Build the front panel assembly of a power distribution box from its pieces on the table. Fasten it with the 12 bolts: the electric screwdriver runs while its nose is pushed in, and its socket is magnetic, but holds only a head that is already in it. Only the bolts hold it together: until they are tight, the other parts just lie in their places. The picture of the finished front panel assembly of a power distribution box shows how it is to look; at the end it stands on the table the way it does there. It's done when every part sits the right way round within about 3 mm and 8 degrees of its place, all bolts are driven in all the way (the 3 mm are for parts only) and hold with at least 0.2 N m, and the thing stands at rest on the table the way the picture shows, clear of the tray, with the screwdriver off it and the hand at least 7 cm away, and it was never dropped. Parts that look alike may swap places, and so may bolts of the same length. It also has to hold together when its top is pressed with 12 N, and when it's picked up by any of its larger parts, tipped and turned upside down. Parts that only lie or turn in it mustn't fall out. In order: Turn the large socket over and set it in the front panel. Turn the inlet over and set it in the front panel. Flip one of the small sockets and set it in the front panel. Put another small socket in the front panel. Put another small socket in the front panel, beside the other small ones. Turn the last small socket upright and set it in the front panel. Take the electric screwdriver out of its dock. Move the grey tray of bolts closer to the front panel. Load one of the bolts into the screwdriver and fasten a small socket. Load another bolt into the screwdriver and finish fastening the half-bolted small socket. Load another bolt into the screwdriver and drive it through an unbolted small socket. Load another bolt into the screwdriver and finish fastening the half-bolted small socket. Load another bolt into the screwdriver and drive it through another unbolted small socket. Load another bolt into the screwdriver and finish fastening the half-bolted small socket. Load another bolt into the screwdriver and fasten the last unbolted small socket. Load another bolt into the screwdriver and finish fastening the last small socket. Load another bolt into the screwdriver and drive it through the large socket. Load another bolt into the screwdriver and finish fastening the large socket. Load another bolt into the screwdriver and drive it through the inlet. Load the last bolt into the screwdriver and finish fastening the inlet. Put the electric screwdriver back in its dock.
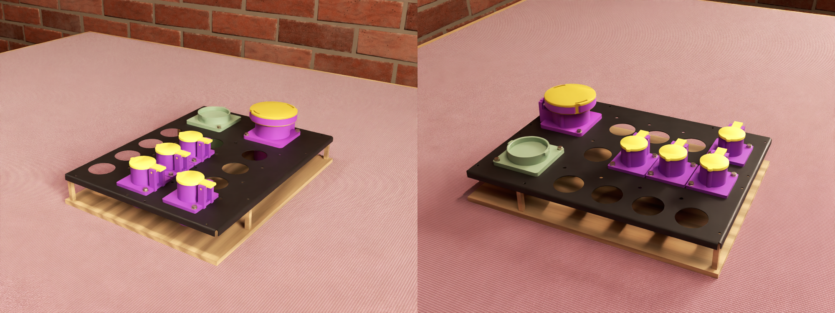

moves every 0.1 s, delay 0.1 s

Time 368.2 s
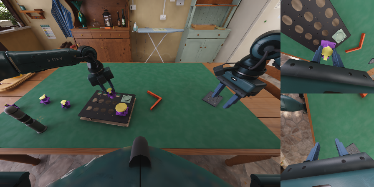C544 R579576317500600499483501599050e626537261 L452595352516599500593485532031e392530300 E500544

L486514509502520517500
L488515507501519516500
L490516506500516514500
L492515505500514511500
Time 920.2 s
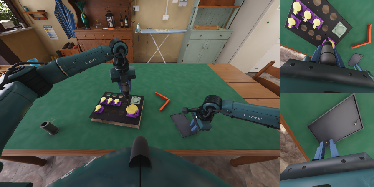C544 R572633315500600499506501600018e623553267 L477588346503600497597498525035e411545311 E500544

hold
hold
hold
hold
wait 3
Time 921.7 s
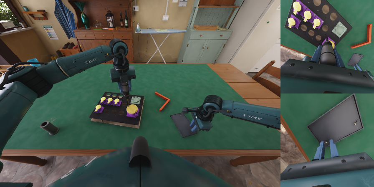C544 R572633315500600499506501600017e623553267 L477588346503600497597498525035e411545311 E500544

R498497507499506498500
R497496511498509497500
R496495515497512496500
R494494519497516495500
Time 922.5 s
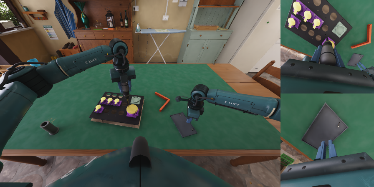C544 R568628328511599490544504589011e613555285 L477588346503600497597498525035e411545311 E500544

R494497520498519493500
R495499516498515494500
R496501513499511495500
R497503509500508497500
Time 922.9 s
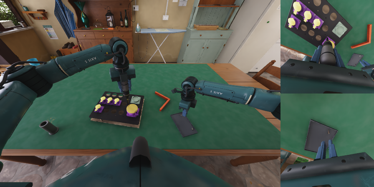C544 R565627336517597482566502575011e605555293 L477587346503600497597498525035e411545311 E500544

R498503505500505498500
R499504502
hold
R500502500
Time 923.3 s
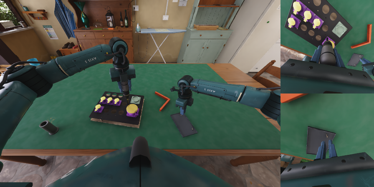C544 R565628338518596481571500571011e603555294 L477587346503600497597498525035e411545311 E500544

hold
hold
hold
hold
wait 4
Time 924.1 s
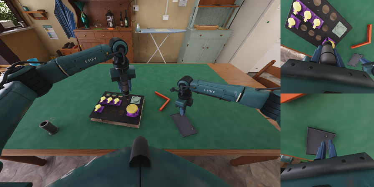C544 R565628338518596481570500571011e603556294 L477587346503600497597498525035e411545311 E500544

hold
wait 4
R501501500500499500500
R501503500500496500500
R502505501500496500500
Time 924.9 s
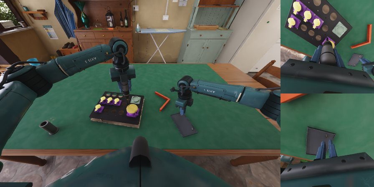C544 R565629338519596481570500572011e603556294 L477587346503600497597498525035e411545311 E500544

R501506500500497500500
R500506500
R499506500
R500506500
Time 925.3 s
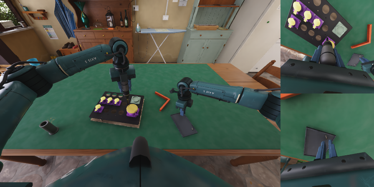C544 R565631338519596482567500574011e602557295 L477587346503600497597498525035e411545311 E500544

R500506500
R500505500
R500504500
R500503500
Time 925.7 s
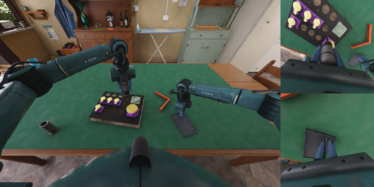C544 R565633338519596482567500574011e602558295 L477587346503600497597498525035e411545311 E500544

R500502500
R500502500
hold
R500502499
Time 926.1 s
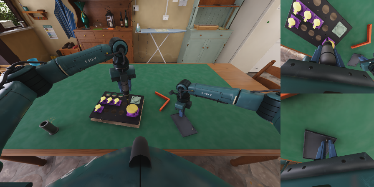C544 R565634338519596482567500574011e602558295 L477587346503600497597498525035e411545311 E500544

R500502499
R500502500
R500501500
R500500500
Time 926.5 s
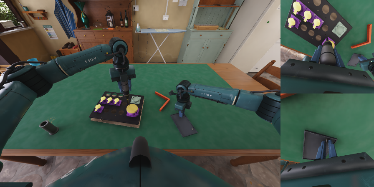C544 R565635338519596482567500574011e602558295 L477587346503600497597498525035e411545311 E500544

hold
hold
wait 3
R500500500500500500489
hold
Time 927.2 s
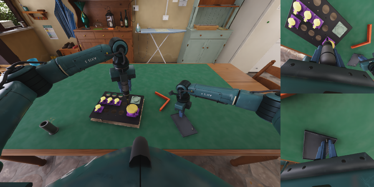C544 R565635338519596482567500574010e602558295 L477587346503600497597498525035e411545311 E500544

hold
hold
hold
hold
hold
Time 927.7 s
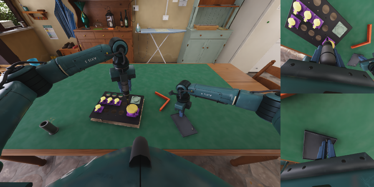C544 R565635338519596482567500574006e602558295 L477587346503600497597498525035e411545311 E500544

hold
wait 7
R500498500
R500496500500499500500
R500494499501494500500
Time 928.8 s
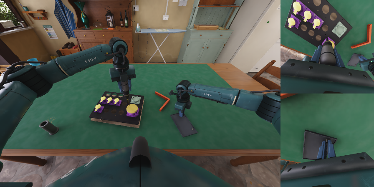C544 R565634338519596482566500575006e602558295 L477587346503600497597498525035e411545311 E500544

R501494497501488500500
R503496496500481500500
R503498495500475500500
R503499495500474500500
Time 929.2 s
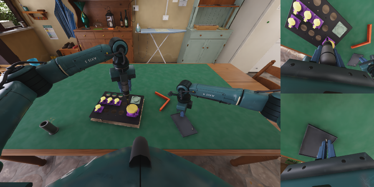C544 R566632337523597488545500589006e604556293 L477587346503600497597498525035e411545311 E500544

R503500495500475500500
R502503496499481500500
R501505498499488500500
R500505499500494500500
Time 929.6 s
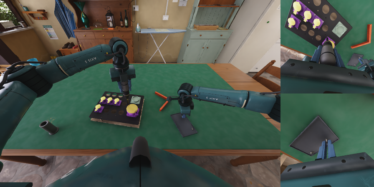C544 R567633335526597494519501598006e606556292 L477587346503600497597498525035e411545311 E500544

R499505500
hold
hold
R500500499
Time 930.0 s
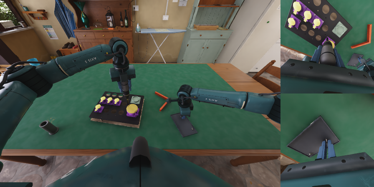C544 R566635335526597495516500599006e606556292 L477587346503600497597498525035e411545311 E500544

hold
hold
hold
hold
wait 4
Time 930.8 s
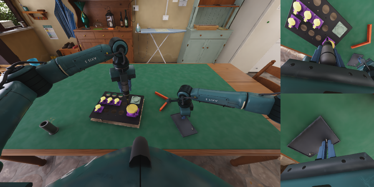C544 R566635335526597495517500599006e606556292 L477587346503600497597498525035e411545311 E500544

hold
R500500500500500500515
R500500500500500500504
R500499500
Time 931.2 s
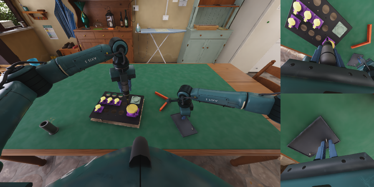C544 R566635335526597495517500599016e606556292 L477587346503600497597498525035e411545311 E500544

R500496500
R500493501500502500500
R500491501502507500500
R500492501503512500500
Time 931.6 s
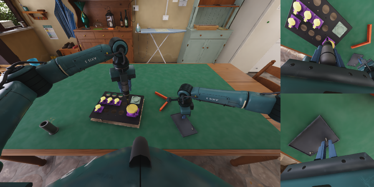C544 R566633335526597495519500598010e606556292 L477587346503600497597498525035e411545311 E500544

R500495500505519501500
R500498500506525502503
R499500500507528502500
R498500500507529501500
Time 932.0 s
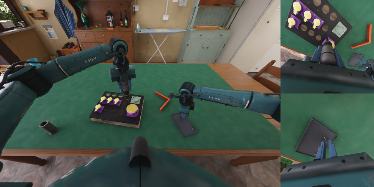C544 R566631335522597495551492585013e608556290 L477587346503600497597498525035e411545311 E500544

R498500500507529501496
R499501499506528502500
R499501500506528503500
R499500500506529502500e503500497
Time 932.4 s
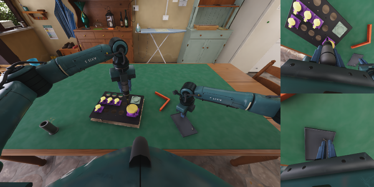C544 R566631335518598496582487556008e609558288 L477587346503600497597498525035e411545311 E500544

R499500500505529502500
R498500500505529502500
R498500500505529502500
R499500500504529502500
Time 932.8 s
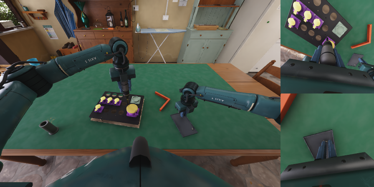C544 R565631335514599497598487516008e610558287 L477587346503600497597498525035e411545311 E500544

R499500500504529502500
R499500500504529502500
R498500500504529503500
R499500500503529503500
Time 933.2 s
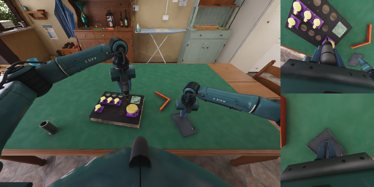C544 R564631335510600498596490473008e611560285 L477587346503600497597498525035e411545311 E500544

R499500500503529502500
R498500501502529502500
R498500501502529503500e502500498
R498501500502529503500
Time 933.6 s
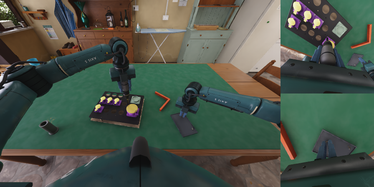C544 R564631335506600498580494440008e611561284 L477587346503600497597498525035e411545311 E500544

R499500500502529503500
R499500500501529502500
R499500500501529502500
R498500500501529503500
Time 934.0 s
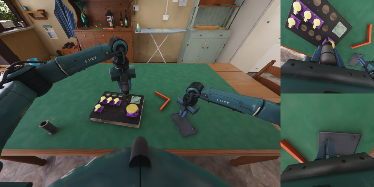C544 R563631335502600500543499410008e612561282 L477587346503600497597498525035e411545311 E500544

R499501500500529503500
R498500500500529503500
R498500500500528503500
R499500500500525503500
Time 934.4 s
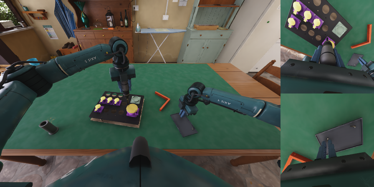C544 R562631335497600500502500400008e613563281 L477587346503600497597498525035e411545311 E500544

R500500500500518502500
R500500500500511501500
R500500500500505500500
hold
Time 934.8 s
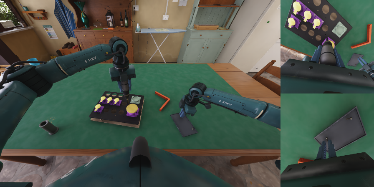C544 R562631335496600501483500401008e614563280 L477587346503600497597498525035e411545311 E500544

hold
hold
hold
hold
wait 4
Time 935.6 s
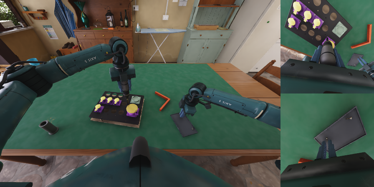C544 R562631335496600501484500401008e613563280 L477587346503600497597498525035e411545311 E500544

hold
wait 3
R500500500500501500500
R499502500499504501500
R498504501499507501500e498499502
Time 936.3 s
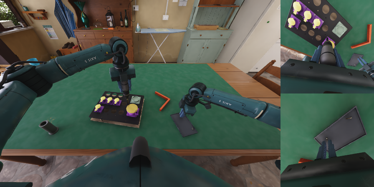C544 R562631335496600501483500402008e613563280 L477587346503600497597498525035e411545311 E500544

R498504501500506500500
R499503500
R500504499500500500500
R501504500
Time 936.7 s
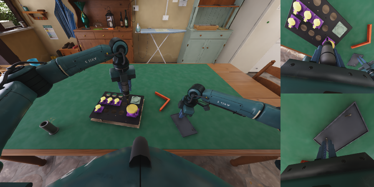C544 R561634335495600501476500403008e613564280 L477587346503600497597498525035e411545311 E500544

R500503500
R500503499
hold
R500502500
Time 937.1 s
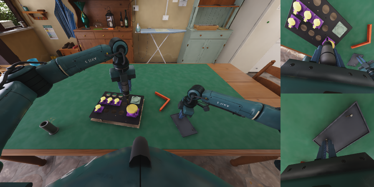C544 R561635335495600501476500403008e613564280 L477587346503600497597498525035e411545311 E500544

R500502500
R500502500
hold
R500500500
hold
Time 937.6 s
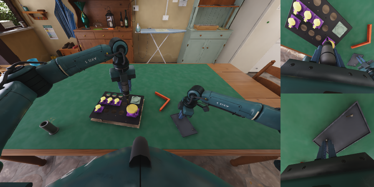C544 R561636335495600501476500403008e613565280 L477587346503600497597498525035e411545311 E500544

hold
hold
hold
hold
